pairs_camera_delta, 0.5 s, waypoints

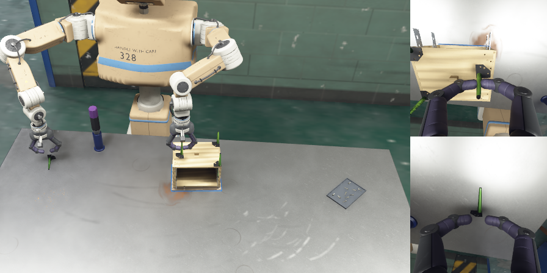R -669 69 1934, -3 70 71, -99 9 -13, 21, tips 0 -19 130, 0 18 130. L -91 53 1793, -3 75 66, -99 6 -11, 4, tips 0 11 129, 0 -9 128. Base. Camera 1416, 3 -75 -66

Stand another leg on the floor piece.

R: position x=+0 y=+0 z=+0 grip=+1 index index_x=+0 index_y=+0 index_z=+0 | L: position x=+0 y=-17 z=-15 rotation rx=+1.1 ry=-27.9 rz=-24.7 grip=-4 thumb thumb_x=+0 thumb_y=-10 thumb_z=-6 index index_x=+0 index_y=+16 index_z=-11 | base forward=+0 left=+0 turn_left=+0.0
